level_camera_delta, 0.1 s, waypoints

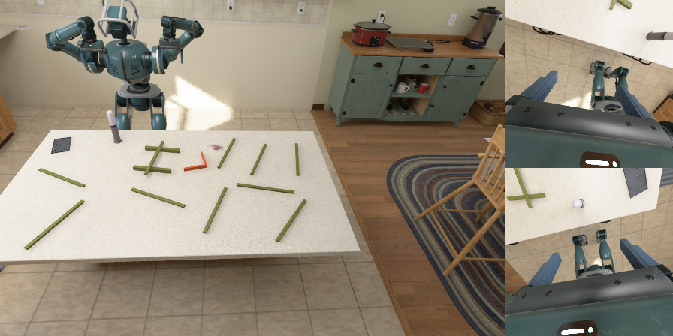R -817 689 1669, 0 100 0, -100 0 -7, 110. L -437 696 1789, -3 100 -2, -99 -3 -11, 110. Base. Camera 1150, 3 64 77, 100 -5 0

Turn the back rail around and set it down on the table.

R499500500 L579525496487477522500
